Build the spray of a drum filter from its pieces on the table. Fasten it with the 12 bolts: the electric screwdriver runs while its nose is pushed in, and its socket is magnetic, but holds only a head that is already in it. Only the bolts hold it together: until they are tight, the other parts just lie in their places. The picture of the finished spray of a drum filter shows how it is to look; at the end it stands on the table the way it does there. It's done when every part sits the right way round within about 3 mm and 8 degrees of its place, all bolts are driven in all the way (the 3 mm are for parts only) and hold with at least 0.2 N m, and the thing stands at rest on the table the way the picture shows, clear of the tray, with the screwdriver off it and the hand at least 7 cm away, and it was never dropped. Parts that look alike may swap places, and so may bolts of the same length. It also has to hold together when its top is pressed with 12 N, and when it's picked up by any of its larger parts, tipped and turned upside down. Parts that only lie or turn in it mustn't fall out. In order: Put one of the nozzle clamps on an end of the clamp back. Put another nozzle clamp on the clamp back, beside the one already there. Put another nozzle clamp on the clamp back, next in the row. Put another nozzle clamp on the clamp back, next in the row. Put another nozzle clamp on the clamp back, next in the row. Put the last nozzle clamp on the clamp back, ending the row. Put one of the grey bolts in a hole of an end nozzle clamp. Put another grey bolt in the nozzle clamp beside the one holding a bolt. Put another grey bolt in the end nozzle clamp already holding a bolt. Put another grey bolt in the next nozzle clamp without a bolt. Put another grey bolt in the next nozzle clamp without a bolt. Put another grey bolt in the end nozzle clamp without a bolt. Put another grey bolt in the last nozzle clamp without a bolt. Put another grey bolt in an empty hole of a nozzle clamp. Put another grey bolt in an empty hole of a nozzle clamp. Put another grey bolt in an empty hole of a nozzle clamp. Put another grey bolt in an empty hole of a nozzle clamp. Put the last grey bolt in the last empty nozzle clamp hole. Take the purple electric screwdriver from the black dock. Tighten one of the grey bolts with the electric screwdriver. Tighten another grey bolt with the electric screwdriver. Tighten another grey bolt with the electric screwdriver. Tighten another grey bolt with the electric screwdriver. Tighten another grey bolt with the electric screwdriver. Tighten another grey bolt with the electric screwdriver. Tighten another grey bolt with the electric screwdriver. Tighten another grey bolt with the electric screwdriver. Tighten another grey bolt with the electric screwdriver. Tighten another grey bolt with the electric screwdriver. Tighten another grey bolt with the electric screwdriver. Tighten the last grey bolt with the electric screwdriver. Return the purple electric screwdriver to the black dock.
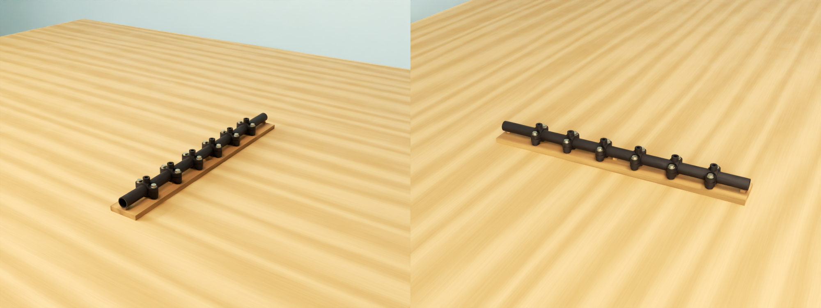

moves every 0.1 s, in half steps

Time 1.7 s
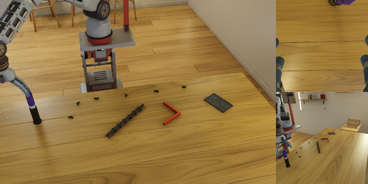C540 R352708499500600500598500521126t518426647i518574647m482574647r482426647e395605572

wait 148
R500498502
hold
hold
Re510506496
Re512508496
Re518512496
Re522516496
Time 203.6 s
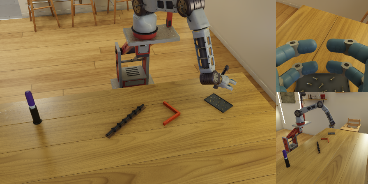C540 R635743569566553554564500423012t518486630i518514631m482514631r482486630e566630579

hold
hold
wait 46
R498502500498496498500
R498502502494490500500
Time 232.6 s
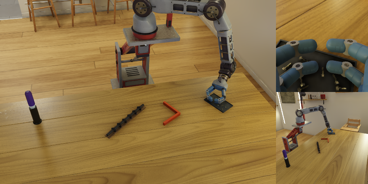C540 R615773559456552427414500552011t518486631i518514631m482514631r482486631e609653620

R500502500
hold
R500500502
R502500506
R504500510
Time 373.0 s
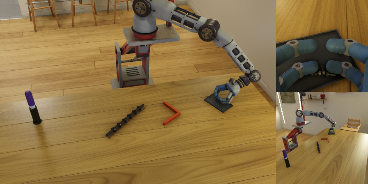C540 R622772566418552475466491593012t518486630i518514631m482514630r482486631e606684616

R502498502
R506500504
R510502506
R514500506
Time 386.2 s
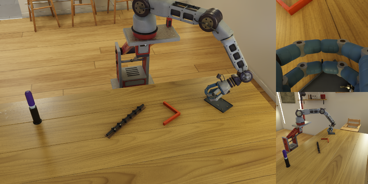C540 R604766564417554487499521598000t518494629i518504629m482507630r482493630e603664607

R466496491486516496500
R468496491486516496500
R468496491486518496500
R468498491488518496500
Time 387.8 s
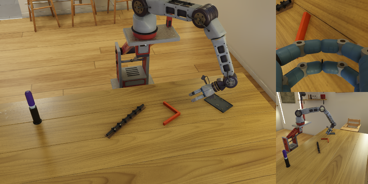C540 R580765558420560507545552572000t518494629i518504629m482507630r482493630e590651592

R474498492488518498500
R472498491486518498500
R472500493486518498500
R474500492486518498500
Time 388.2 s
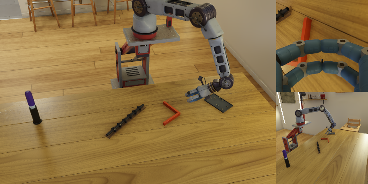C540 R574765556423562511555558561000t518494629i518504629m482507630r482493630e586648589

R476500490488518498500
R474500490488518498500
R474500492488518498500
R474500492486518498500
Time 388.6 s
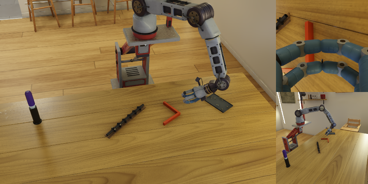C540 R569765554425565515563561548000t518494629i518504629m482507630r482493630e582647585

R476500492488518498500
R474500492488518500500
R474500490488518500500
R476498492486518500500
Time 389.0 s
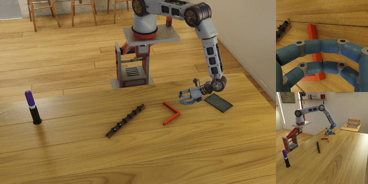C540 R564765553428566519568565534000t518494629i518504629m482507630r482493630e578645582

R478498490486518498500
R478500492488518498500
R476500490488518498500
R476500490488518500500
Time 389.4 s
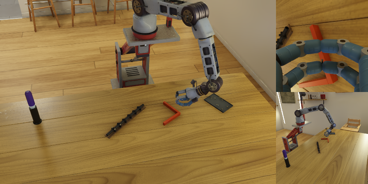C540 R560765551431569522572566519000t518494629i518504629m482507630r482493630e574643580

R476500490488518500500
R476500492488520500500
R474498492488520500500
R476500492488518500500
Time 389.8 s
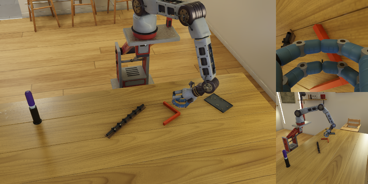C540 R555765549434571525574567504000t518494629i518504629m482507630r482493630e569641577

R476502490488518500500
R478502492488518500500
R476500490488518500500
R476500492488518500500
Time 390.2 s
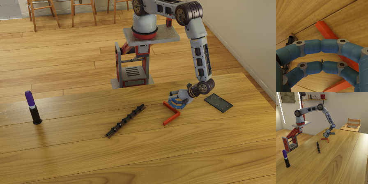C540 R550765547438573527574567489000t518494629i518504629m482507630r482493630e565640575

R476500490488520500500
R478502490488520500500
R478502488488518500500
R478500488488518500500
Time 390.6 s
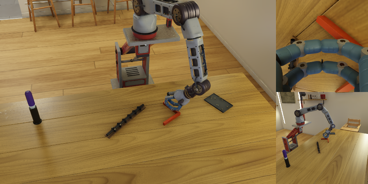C540 R546766545441576529571565474000t518494629i518504629m482507630r482493630e560639573

R476500488488518500500
R478500490488518502500
R478502492488520502500
R478500492488520500500
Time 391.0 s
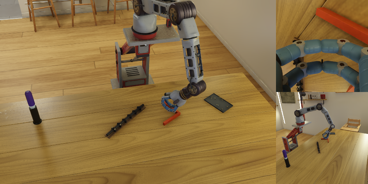C540 R542766543445578530566563459000t518494629i518504629m482507630r482493630e556638571

R478500490490520500500
R478500488490518500500
R478502488488518502500
R478500490488518502500
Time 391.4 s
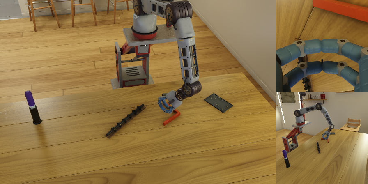C540 R537766541449580531559559446000t518494629i518504629m482507630r482493630e551637569

R478502490488520502500
R480500490490520500500
R478500490490520500500
R478500490488518500500
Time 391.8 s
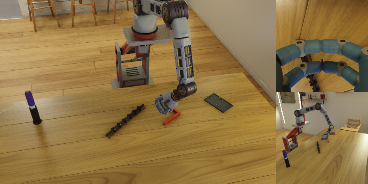C540 R533766539453582532551555434000t518494629i518504629m482507630r482493630e547636568

R478500490488518502500
R476500488490520502500
R476500488490520502500
R476500488490520500500
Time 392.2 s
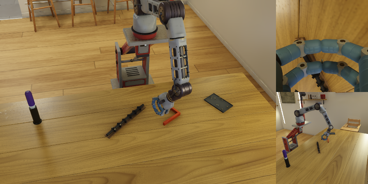C540 R529766536456584532541550424000t518494629i518504629m482507630r482493630e542635567

R476500488488518500500
R476502488488520502500
R476502488490520502500
R478500488490520502500
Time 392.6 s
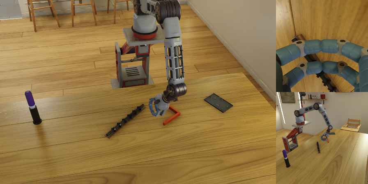C540 R524767533460586531529544415000t518494629i518504629m482507630r482493630e537634565

R478500490490518502500
R478500490490518502500
R478502490490518500500
R488500492494512500500
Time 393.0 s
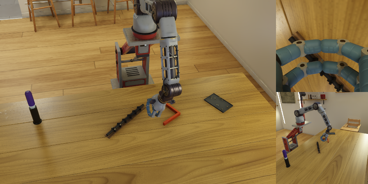C540 R520767531463588530518538409000t518494629i518504629m482507630r482493630e533633565

hold
hold
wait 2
R498500500
R492500496496506500500
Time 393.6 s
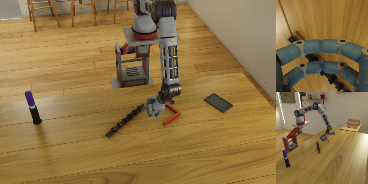C540 R520767531463588530517538409000t518494629i518504629m482507630r482493630e532633565

R482500492492514502500
R478500488490518502500
R476500486490520502500
R476500486490520502500
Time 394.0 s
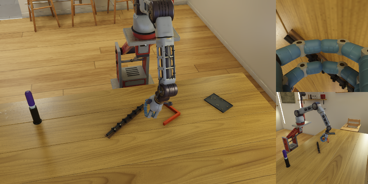C540 R516767529466589529506533406000t518494629i518504629m482507630r482493630e529633564

R476500488490520502500
R476500488490520500500
R474500488490520500500
R476500488490520502500
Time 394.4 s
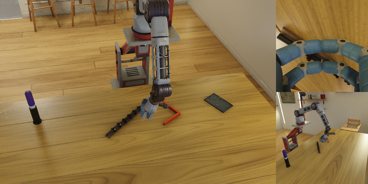C540 R511767526469591528493527404000t518494629i518504629m482507630r482493630e524633564

R478500488490520502500
R476500488490520502500
R474500488490520502500
R474500488490520502500
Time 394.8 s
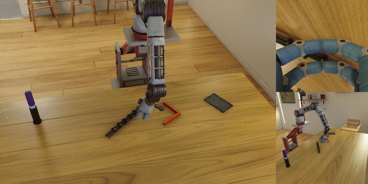C540 R506767524472593525479520404000t518494629i518504629m482507630r482493630e520632563

R474500488490520502500
R474500490490520502500
R474500490490520500500
R474500488490520500500
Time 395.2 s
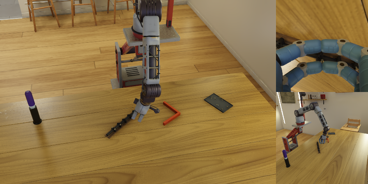C540 R501767521475594523465513407000t518494629i518504629m482507630r482493630e516632563

R476500488492520502500
R476502488492520502500
R474502488490520502500
R474500488490520502500
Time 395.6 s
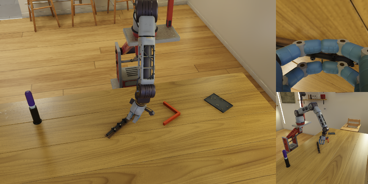C540 R496767518477595520452507412000t518494629i518504629m482507630r482493630e512632563

R476500488490520500500
R476504490492520500500
R476508490492518502500
R480512492494514502500
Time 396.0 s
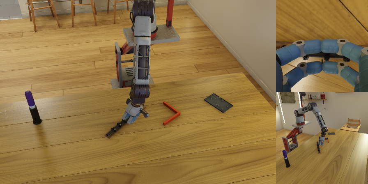C540 R491768516479596518441502420000t518494629i518504629m482507630r482493630e508633563

R486514494494510500500
R492514496496506500500
R496512498
hold
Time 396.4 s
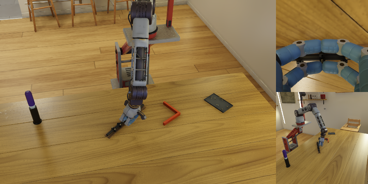C540 R489771515480597516437500423000t518494629i518504629m482507630r482493630e506635562

R500502500500500500500
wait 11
Rt500510493i500484489m500483488r500517488
R500504500t500513491i500480485m500479484r500521484
R498508500t500513490i500480484m500478483r500522483
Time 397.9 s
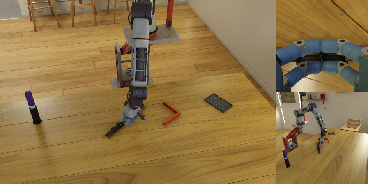C540 R489771515480597516437500423000t518494629i518504629m482507630r482493630e506635562

R498510500
R498508500t500513490i500479484
hold
R500504502
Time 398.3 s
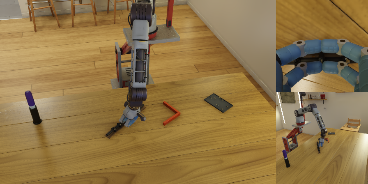C540 R489773515480597516437500423000t518494629i518504629m482507630r482493630e506637562

hold
R500504502
R500502502
R500502502500498500500
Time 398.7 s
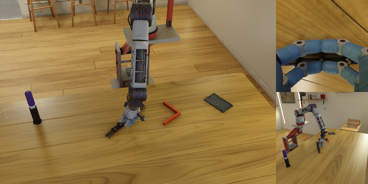C540 R489773515480597516437500423000t518494629i518504629m482507630r482493630e506637562

R500500500500500500500
R500500500500504500500
hold
R500502500500496500500
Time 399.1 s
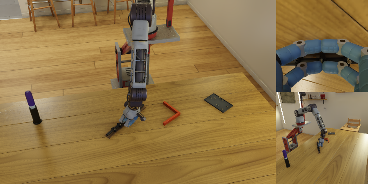C540 R489773515480597516436500423000t518494629i518504629m482507630r482493630e506637562

R500502500500496500500
R500502500500502500500
R498500502500506500500t500512491i500481485
R498502502500502500500
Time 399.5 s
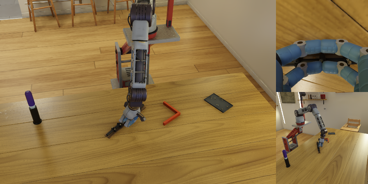C540 R489773515480597516435500424000t518496627i518502627m482504628r482496628e506637562

R500502502500498500500
R500500498500500500500t500513492i500481486m500481487r500519487
R500498498500500500500
hold
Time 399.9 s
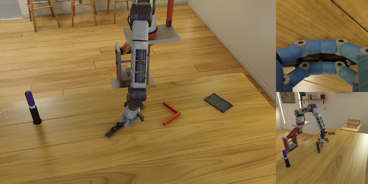C540 R489773515480597516436500423000t518496628i518502628m482503628r482497628e506637562

Rt500513491i500480486m500481486r500519486
hold
Ri500480485m500480486
hold
